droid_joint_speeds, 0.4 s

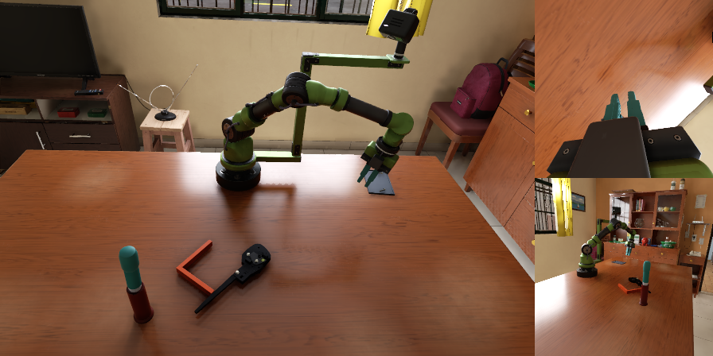R joints -40 44 43 76 -60 104 87, 190 409 140, -7 -24 -97, -57 -79 24, 16. Camera 1037 26 797, -79 7 -61, 4 100 5

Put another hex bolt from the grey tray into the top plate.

[-0.38, 0.24, -0.09, -0.13, 0.07, -0.49, 1.12, 0.83]
